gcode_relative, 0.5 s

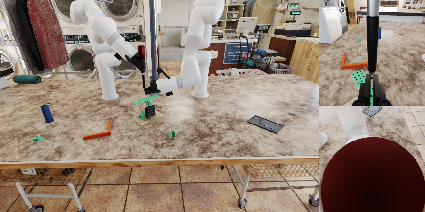R 372 -54 315, 10 70 -71, 99 -14 0, 29. L 371 -14 170, 12 -97 -22, -99 -12 1, 3. Camera 1271 55 525, -89 -2 -45, 0 100 -3

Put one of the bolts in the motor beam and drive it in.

T1 G91 G1 X0.0 Y0.0 Z0.0 A0.0 B0.0 C0.0 S0.0
T2 G91 G1 X0.1 Y-2.3 Z1.0 A0.0 B0.0 C0.0 S3.1
